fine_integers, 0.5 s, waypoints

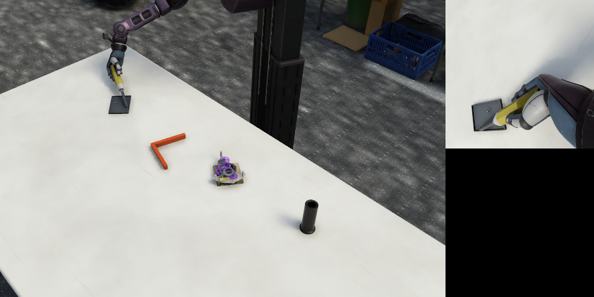R 533 -171 48, 3 92 -40, 51 -36 -78, 21, tips 14 13 104, 20 45 106, 5 47 105, -9 36 48, -18 35 42. Base. Camera 694 1565 1164, -25 -70 -66, -94 34 1
53305,-17093,4833,-19337,-5077,-3753,2087,1412,1298,10418,2030,4546,10551,472,4744,10532,-861,3634,4757,-1813,3514,4244,0,0,0

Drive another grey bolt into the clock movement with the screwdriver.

53309,-16480,4852,-19398,-5182,-3680,510,814,2403,10217,1922,4142,10458,452,3827,10026,-836,3610,4712,-1772,3442,4318,-2,-18,-2
